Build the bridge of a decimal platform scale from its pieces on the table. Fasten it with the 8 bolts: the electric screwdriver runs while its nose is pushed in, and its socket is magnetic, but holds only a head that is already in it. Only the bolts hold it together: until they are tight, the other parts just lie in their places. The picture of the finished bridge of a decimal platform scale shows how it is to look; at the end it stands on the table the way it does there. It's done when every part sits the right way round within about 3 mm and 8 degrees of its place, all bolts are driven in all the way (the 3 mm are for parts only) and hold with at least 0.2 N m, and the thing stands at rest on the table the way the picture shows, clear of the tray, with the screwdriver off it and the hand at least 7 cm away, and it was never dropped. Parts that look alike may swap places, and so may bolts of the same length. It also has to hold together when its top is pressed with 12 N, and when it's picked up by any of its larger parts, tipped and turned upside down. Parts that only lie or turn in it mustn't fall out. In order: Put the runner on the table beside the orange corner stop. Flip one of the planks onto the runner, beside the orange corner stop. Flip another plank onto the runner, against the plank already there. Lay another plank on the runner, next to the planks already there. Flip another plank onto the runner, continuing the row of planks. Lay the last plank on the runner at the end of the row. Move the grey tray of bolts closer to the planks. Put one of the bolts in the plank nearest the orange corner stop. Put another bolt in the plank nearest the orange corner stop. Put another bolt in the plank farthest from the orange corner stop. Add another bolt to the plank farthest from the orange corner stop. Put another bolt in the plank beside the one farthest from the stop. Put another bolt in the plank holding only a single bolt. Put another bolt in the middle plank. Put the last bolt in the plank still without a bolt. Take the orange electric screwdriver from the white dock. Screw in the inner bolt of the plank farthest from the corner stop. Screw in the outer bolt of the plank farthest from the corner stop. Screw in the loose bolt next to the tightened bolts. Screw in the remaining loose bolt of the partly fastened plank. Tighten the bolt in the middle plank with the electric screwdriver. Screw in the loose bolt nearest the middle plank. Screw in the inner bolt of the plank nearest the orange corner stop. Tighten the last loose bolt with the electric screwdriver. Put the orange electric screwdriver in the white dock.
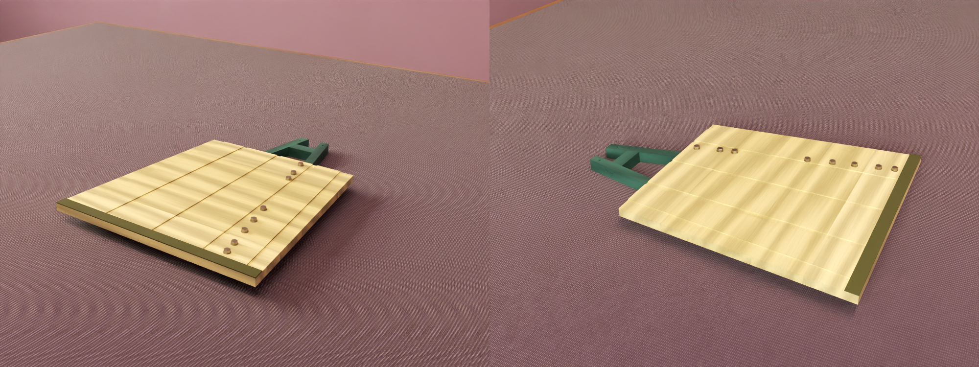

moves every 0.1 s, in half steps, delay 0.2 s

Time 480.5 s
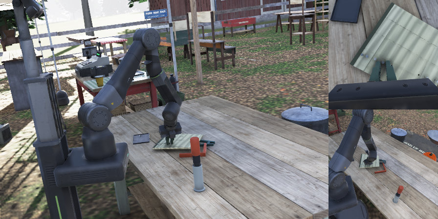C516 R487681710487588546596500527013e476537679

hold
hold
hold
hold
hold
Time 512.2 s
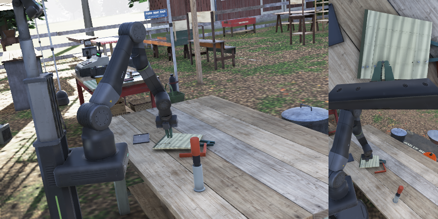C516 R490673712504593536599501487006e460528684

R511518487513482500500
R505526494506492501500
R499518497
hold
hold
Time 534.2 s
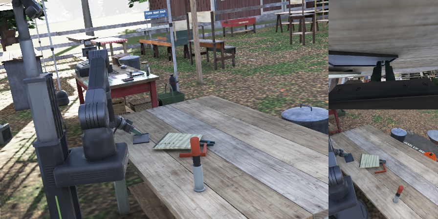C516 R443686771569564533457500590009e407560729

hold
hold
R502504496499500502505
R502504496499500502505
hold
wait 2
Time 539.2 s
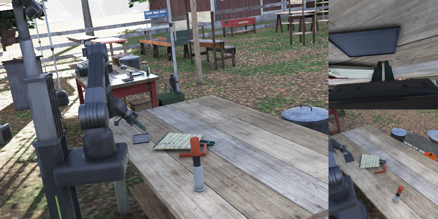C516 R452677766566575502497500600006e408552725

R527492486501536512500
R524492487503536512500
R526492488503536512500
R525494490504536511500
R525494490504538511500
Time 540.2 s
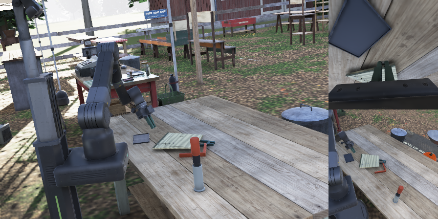C516 R466674761537588471561500579006e422551724

R524492492509536509500
R523492494509536509500
R522494491510536507500
R521494488510536507500
R521492488511536505500
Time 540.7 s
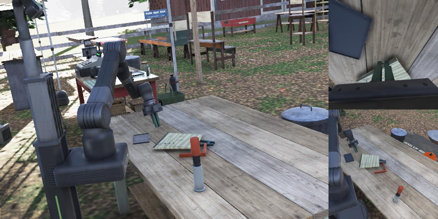C516 R472672759520593469584500554006e431551721

R523494489511536505500
R521496488512536503500
R521496488512536503500
R520494485513534502500
R520496485513534502500
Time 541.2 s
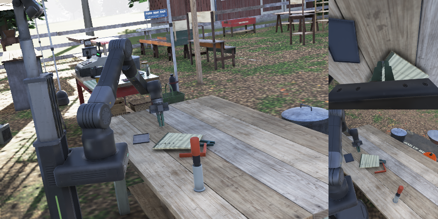C516 R478671756506597475597500523006e439548718

R520496483513536502500
R518498482513536500500
R519496480512536499500
R519496480512536497500
R519498478512536497500
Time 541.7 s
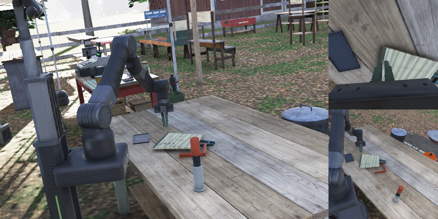C516 R484671752498599486599501490006e445545712

R518498477512536497500
R518498477512536495500
R516500477512536495500
R517500475512536495500
R518498473510536494500
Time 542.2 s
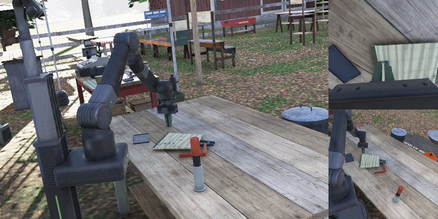C516 R489671747499600498590500457006e449540707

R517498470511536492500
R517500470511534492500
R515500469509534491500
R515500469507536490500
R517500470507536490500
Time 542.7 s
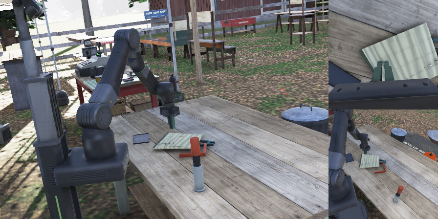C516 R494671739506600507571501429006e451536701

R517500470507536490500
R518500469507536490500
R516500468506536487500
R518500467504536487500
R518500467504536487500
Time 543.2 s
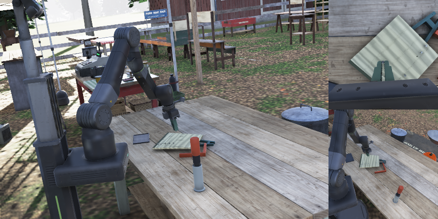C516 R498671731518598509543501410006e452534698

R518500467503536488500
R517500466503536488500
R517500466503536488500
R517500466502536487500
R518500467500536487500
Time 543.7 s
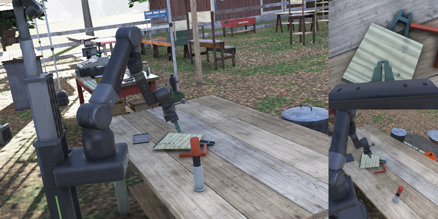C516 R503672722531595503511500401006e454534696

R518500464500538487500
R518498464500538487500
R515500465497536488500
R515504465497534488500
R511516472498528490500
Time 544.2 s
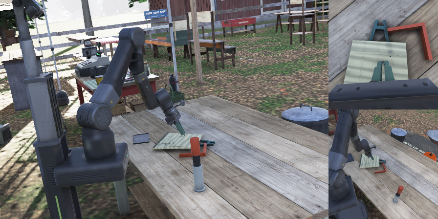C516 R508672713541591490476500403006e458535695

R505528480498518495500
R502528492
R499514497
hold
hold
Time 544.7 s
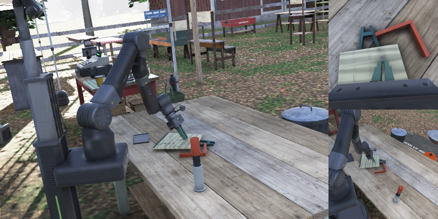C516 R510677708543588481460500409006e462541699

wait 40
R499504497
R498512495
R498516495
R500510496
R502504496
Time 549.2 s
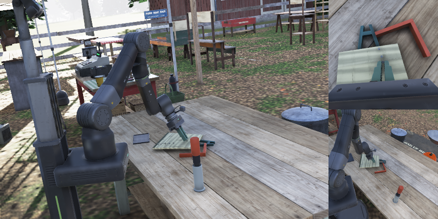C516 R510679708543588481460500408006e463542699

R502500496
R501500498
R498502499
hold
hold
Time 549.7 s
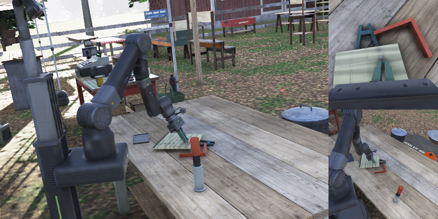C516 R510680708543588481460500408006e464543699

hold
hold
hold
hold
hold
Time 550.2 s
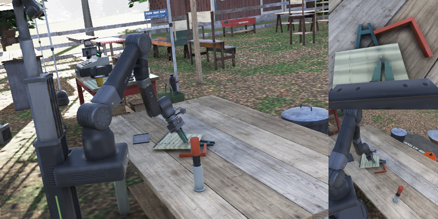C516 R510681708543588481460500408006e464543700

hold
hold
hold
hold
hold
hold
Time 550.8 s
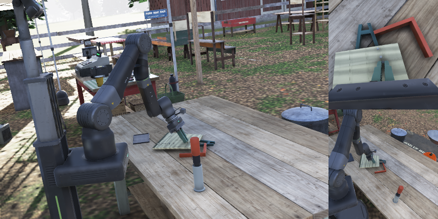C516 R510681708543588481460500408006e464543700

hold
hold
hold
R498502499
hold
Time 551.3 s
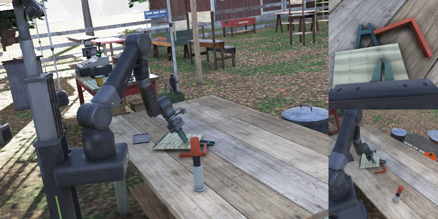C516 R510681708543588481460500408006e464543700

hold
hold
hold
hold
hold
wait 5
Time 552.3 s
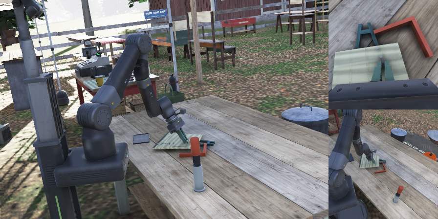C516 R510681708543588481460500408006e464544700

hold
hold
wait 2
R499500497
R499500497500502500515
R499500497500502500507
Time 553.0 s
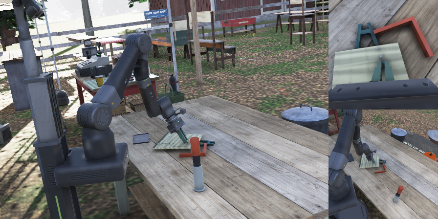C516 R510681708543588481460500408006e464544700

hold
hold
R498498499500498500495
hold
hold
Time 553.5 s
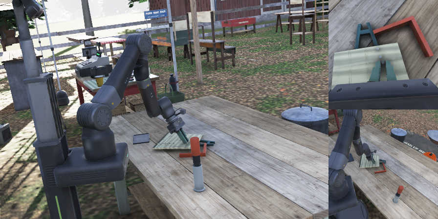C516 R510682708543588481459500409013e464544700

hold
hold
hold
hold
hold
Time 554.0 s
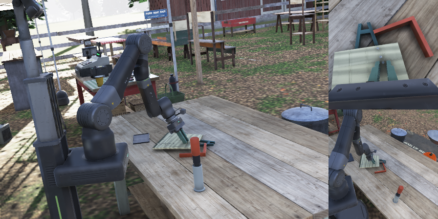C516 R510682708543588481460500408016e464544700

R499500497501502498503
hold
R498498499500500500500
R500498500
R500498500500500500503
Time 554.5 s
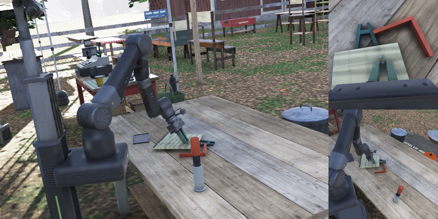C516 R510682707544588481459501409016e465544700

R499498497500500500494
hold
hold
R498500499500500500504
hold
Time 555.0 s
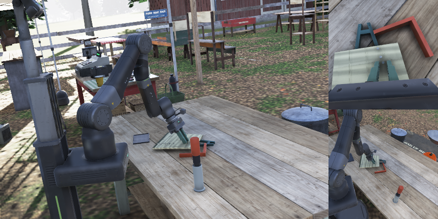C516 R510681708544588481459500409014e464544700

hold
R499498497
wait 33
R499490497
R499466493500502500500
R500444478502508501500
R501434447502518501500
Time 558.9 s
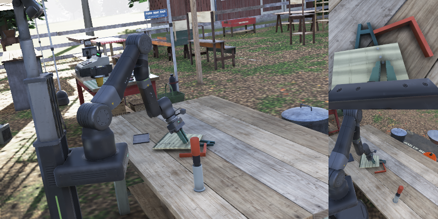C516 R510681708543588481459500409013e464544700

R505434420501528503540
R507436408503532504540
R507440403503534504540
R507442403501536503540
R504442404501536503540
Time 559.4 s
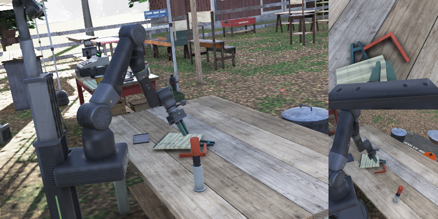C516 R511665693538589475443501418013e459530687

R504442404503534504536
R506444401503534504500
R507446399505536504500
R506450401506538505500
R506452401506538505500
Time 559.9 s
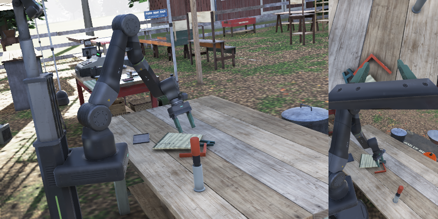C516 R513650667525591468420501440072e455518668

R505456402507536504500
R504462409507534504500
R505466413509532504500
R506468414510532503500
R506472414513532502500
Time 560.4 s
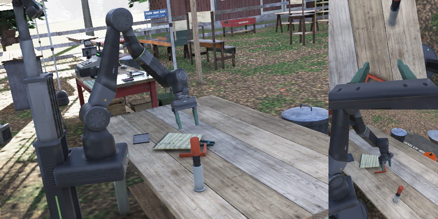C516 R514638641510595469405501469072e451512651

R505476416513532502500
R505478416513534502500
R507478417515534501500
R508480415516532499500
R506480414514532498500
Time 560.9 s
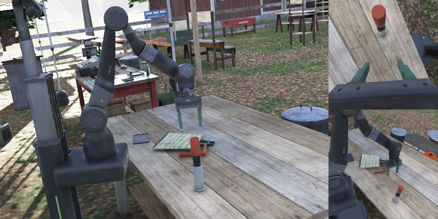C516 R516631618500598480400500500072e450510638

R505480416515532496500
R508480419515532496500
R508482428512528497500
R506488447508520497500
R502492468504512497500
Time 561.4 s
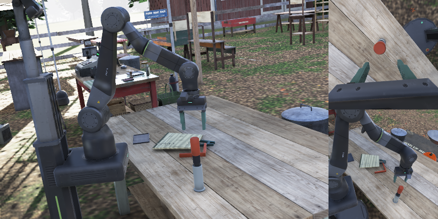C516 R518625595499600496405500530072e452511627

R500496487501506498500
hold
hold
hold
hold
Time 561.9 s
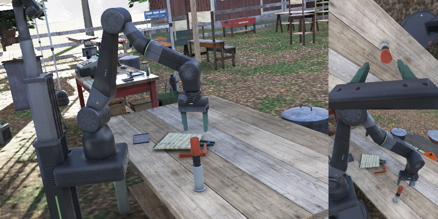C516 R519624587500600500408500540072e453511622

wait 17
R495506502
R489522504
R488538503
R490550502
R492558503
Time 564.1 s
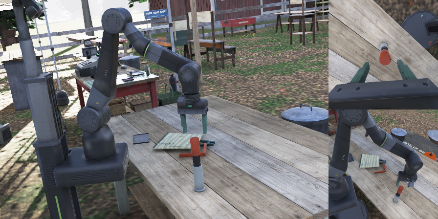C516 R518627588500600500408500540072e453512622

R496564503
R497564501
R497564501
R497556501
R497542501
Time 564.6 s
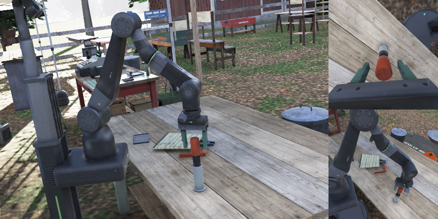C516 R517644588500600500408500540072e462516620

R497524501
hold
hold
R497498501500500500460
R499498502500500500460
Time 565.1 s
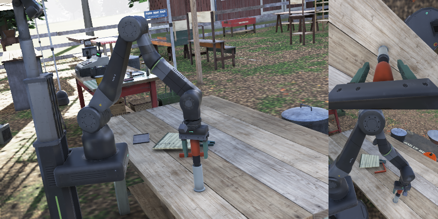C516 R517652588500600500408500540072e469520618

R499498502500500500460
hold
R498498499500500500460
R498500499501500498460
hold
hold
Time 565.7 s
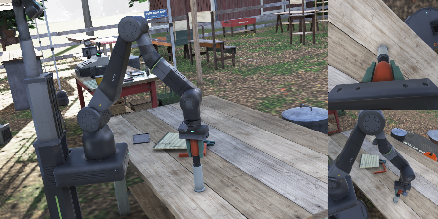C516 R517652588500600500408500540036e469520618

hold
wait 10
R498494499
R500472500
R500444500
R497420501
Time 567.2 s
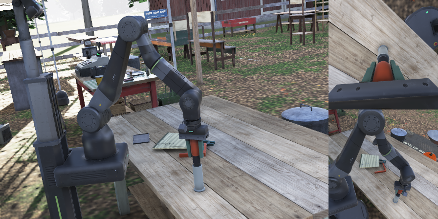C516 R517651588501600501408500540036e468520618

R497412501
R499410502
R500412504
R496420507499498502500
R493434514500496500500
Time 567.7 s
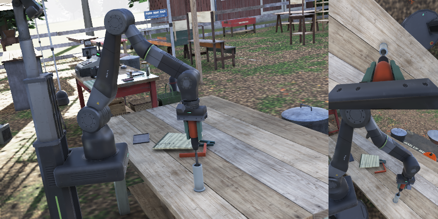C516 R517630588501600500408501540036e456513621

R483464543500484500500
R474492576500472500500
R469510596500466500500
R465514599500464500500
R466514597500464500500
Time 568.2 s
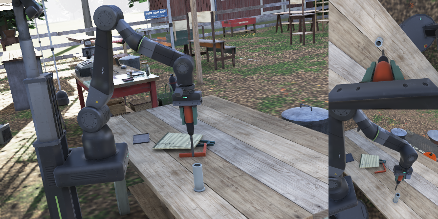C516 R513620600500600500403500526036e445508627

R468512598502464501500
R467510600502464501500
R467510600503464499500
R465512599503464499500
R465512599500462500500
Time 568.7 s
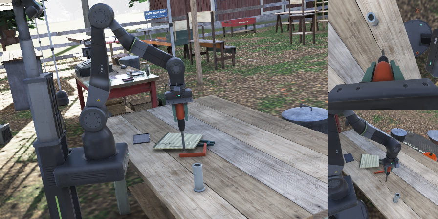C516 R505624626500600500400500492036e436505635

R465510599500462500500
R467510600502464501500
R468510598502464501500
R469512596502464501500
R468512598502464501500
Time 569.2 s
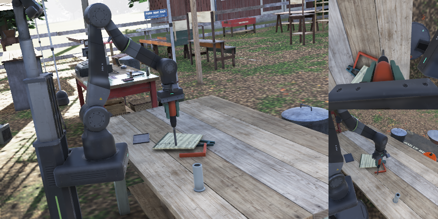C516 R496627653500600500409500459036e431505642

R467512600502464501500
R469512600502464501500
R471512600502464501500
R470512599503464499500
R468512598503464499500
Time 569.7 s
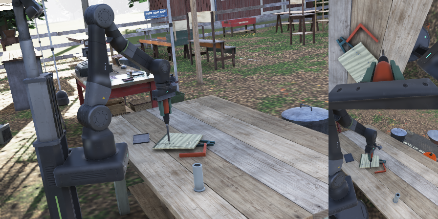C516 R488631680500600500428500431036e431506650

R468510598502462501500
R469512596502464501500
R473516587502468501500
R477522574500472500500
R484532546500482500500
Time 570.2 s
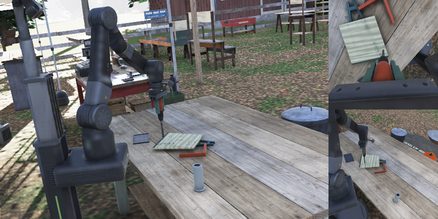C516 R480635706500600500455501411036e432509663

R492536521502492501500
R498522504
R498506499
hold
hold
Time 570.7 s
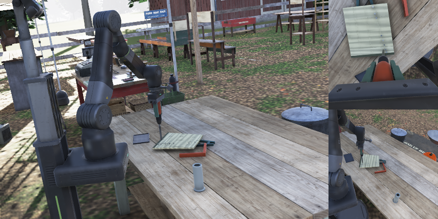C516 R477642715500600501465501406036e434513674

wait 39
R499502493
R496508485
R495512482
R495510487
R497508492
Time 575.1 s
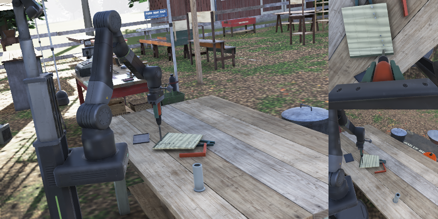C516 R477644714500600501465500406036e435513674

R499504497
hold
R498502499
R498504499
R499506497
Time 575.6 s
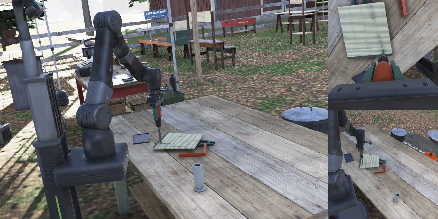C516 R476646712500600501465500406036e435513675

R501506498
R501506498
R501506498
hold
hold
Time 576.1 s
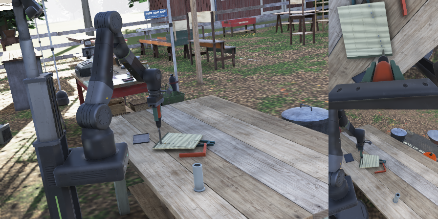C516 R476647712500600501465500406036e436514675

hold
hold
hold
hold
hold
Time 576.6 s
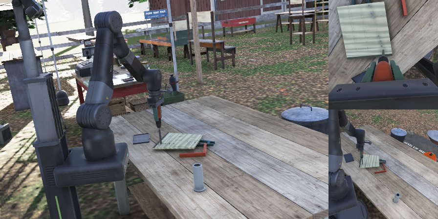C516 R476647712500600500465500406036e436514675

hold
hold
hold
hold
hold
hold
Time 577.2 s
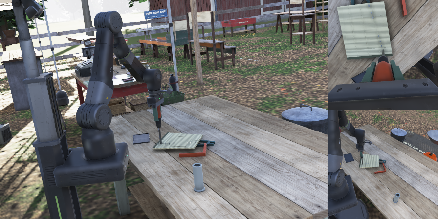C516 R476647712500600500465500406036e436514675

hold
hold
R499506497
R499512497
R499514497
